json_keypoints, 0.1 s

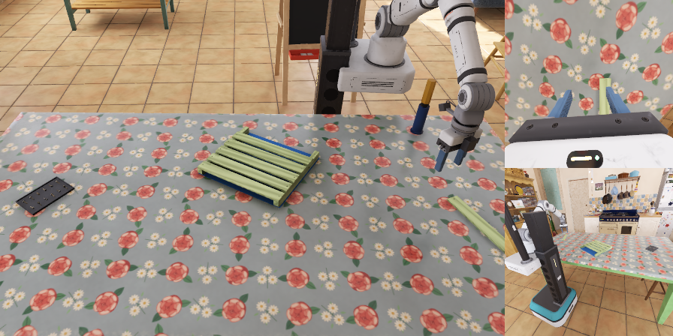R 145 -655 908, -1 0 -100, 87 48 -1, 64. Base. Camera -348 -1639 1672, -7 77 -64, 100 9 0
{"arm": {"points": [146.3, -655.8, 1028.0, 107.8, -675.7, 908.5, 181.3, -635.0, 907.6]}, "base": [0.0, 0.0, 0.000]}

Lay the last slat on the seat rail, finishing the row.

{"arm": {"points": [185.7, -672.6, 1025.4, 147.2, -691.8, 905.7, 222.1, -653.6, 905.1]}}
